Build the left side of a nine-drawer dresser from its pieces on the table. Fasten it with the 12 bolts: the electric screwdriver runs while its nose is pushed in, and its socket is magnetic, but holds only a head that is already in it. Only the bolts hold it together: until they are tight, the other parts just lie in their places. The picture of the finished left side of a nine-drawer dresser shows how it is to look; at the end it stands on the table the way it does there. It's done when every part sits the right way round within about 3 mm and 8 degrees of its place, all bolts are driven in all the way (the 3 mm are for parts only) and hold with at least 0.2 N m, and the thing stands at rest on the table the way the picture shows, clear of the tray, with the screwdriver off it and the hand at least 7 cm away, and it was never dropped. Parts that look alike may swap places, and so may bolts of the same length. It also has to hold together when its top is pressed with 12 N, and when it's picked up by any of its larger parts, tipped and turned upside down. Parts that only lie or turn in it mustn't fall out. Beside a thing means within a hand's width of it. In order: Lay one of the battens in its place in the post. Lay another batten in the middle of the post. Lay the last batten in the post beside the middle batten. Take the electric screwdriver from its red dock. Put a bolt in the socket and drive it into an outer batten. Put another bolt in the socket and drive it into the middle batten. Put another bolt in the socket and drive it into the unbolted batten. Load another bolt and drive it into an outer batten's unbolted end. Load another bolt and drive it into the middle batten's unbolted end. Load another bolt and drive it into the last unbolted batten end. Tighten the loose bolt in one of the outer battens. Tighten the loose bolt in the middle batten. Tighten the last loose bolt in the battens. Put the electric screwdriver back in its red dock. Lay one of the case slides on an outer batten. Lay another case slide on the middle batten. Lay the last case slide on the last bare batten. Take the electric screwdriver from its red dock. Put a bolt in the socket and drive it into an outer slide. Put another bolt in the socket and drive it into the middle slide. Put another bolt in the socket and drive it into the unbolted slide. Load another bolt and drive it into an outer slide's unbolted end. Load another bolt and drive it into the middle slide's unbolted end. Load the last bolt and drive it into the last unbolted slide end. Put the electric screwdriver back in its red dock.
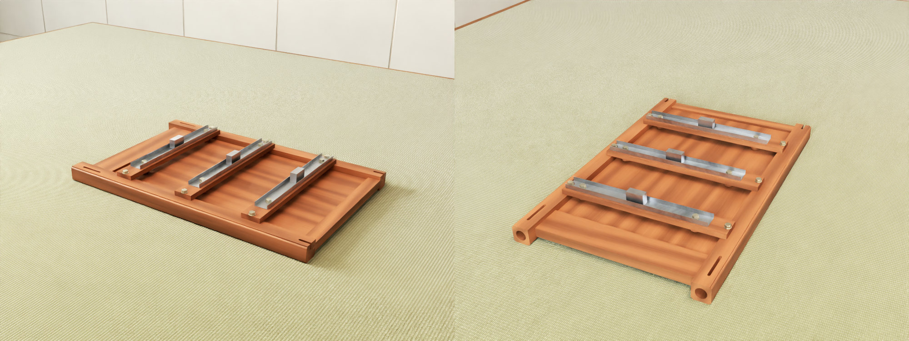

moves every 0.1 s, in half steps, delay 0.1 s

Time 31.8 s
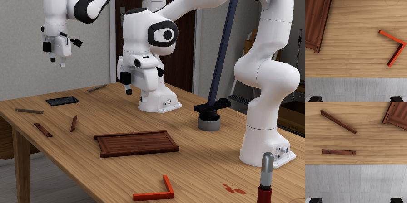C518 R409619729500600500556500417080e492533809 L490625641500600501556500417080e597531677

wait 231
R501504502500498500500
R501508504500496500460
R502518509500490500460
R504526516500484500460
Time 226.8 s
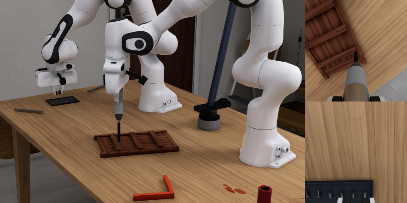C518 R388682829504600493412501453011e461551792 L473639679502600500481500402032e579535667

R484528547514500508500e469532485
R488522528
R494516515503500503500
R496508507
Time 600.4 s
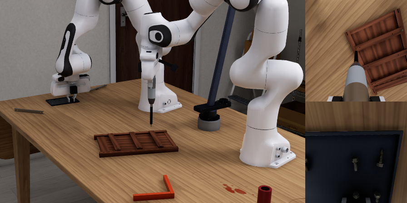C518 R403695840500600500588500548002e455550809 L504639730502600500481500402032e584535660

hold
hold
hold
hold
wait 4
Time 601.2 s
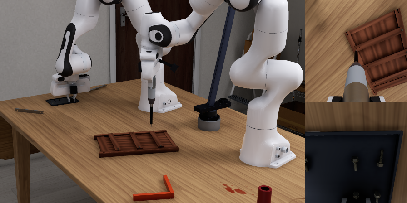C518 R403695840500600500588500548002e455550809 L504639730502600500481500402032e584535660

hold
hold
hold
hold
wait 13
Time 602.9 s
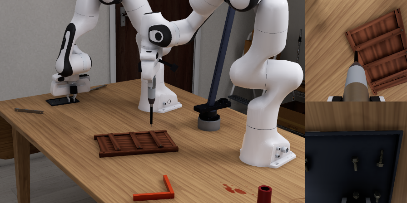C518 R403695840500600500588500548002e455550809 L504639730502600500481500402032e584535660

hold
hold
hold
hold
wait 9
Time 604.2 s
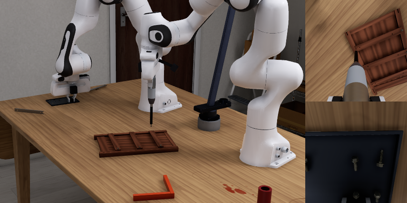C518 R403695840500600500588500548002e455550809 L504639730502600500481500402032e584535660

hold
hold
hold
hold
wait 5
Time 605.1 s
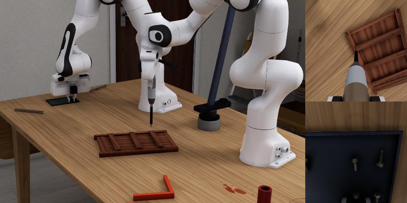C518 R403695840500600500588500548002e455550809 L504639730502600500481500402032e584535660

hold
hold
hold
hold
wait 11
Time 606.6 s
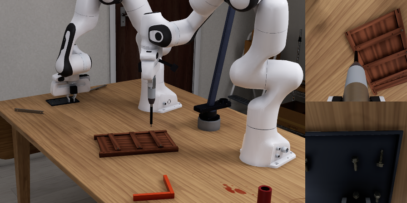C518 R403695840500600500588500548002e455550809 L504639730502600500481500402032e584535660

hold
hold
hold
hold
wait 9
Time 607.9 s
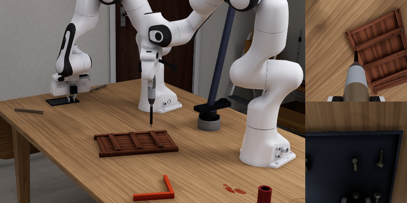C518 R403695840500600500588500548002e455550809 L504639730502600500481500402032e584535660

hold
hold
hold
hold
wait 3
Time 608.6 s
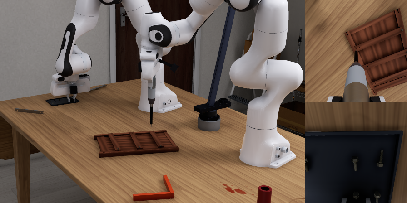C518 R403695840500600500588500548002e455550809 L504639730502600500481500402032e584535660

hold
hold
hold
hold
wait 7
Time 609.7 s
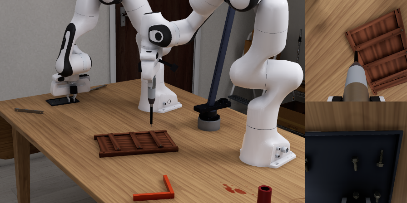C518 R403695840500600500588500548002e455550809 L504639730502600500481500402032e584535660

hold
hold
hold
hold
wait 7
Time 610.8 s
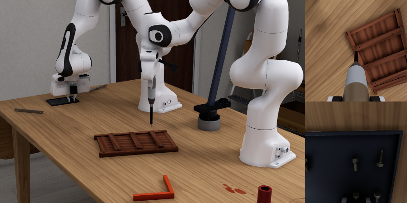C518 R403695840500600500588500548002e455550809 L504639730502600500481500402032e584535660

hold
hold
hold
hold
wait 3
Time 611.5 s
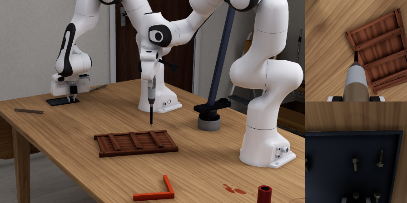C518 R403695840500600500588500548002e455550809 L504639730502600500481500402032e584535660

hold
hold
hold
hold
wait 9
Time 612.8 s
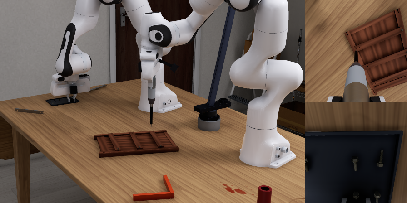C518 R403695840500600500588500548002e455550809 L504639730502600500481500402032e584535660

hold
hold
hold
hold
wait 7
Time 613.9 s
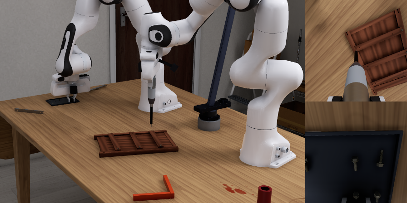C518 R403695840500600500588500548002e455550809 L504639730502600500481500402032e584535660

hold
hold
hold
hold
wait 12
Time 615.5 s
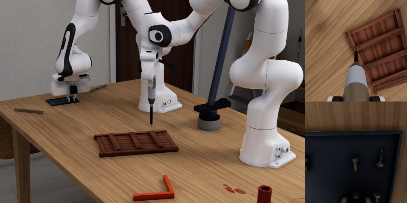C518 R403695840500600500588500548002e455550809 L504639730502600500481500402032e584535660

hold
hold
hold
hold
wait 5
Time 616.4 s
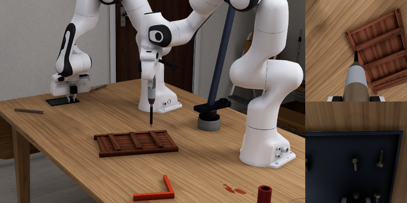C518 R403695840500600500588500548002e455550809 L504639730502600500481500402032e584535660

hold
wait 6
L502500501
L502502501
L500506500
